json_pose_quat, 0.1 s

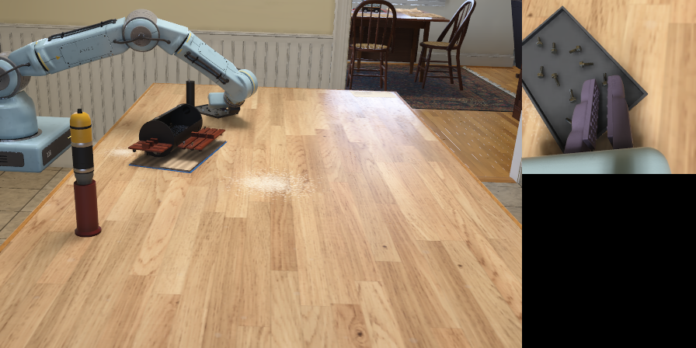R 666 275 23, -26 80 -54, 95 31 0, 10. Base. Camera 844 -1648 488, -3 94 -34, 100 4 3
{"arm": {"position": [0.666, 0.275, 0.023], "rotation": [0.386, -0.515, -0.712, -0.281], "gripper": 0.010}, "base": [0.000, 0.000, 0.000]}

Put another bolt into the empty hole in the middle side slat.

{"arm": {"position": [0.664, 0.282, 0.017], "rotation": [0.386, -0.516, -0.712, -0.281]}}
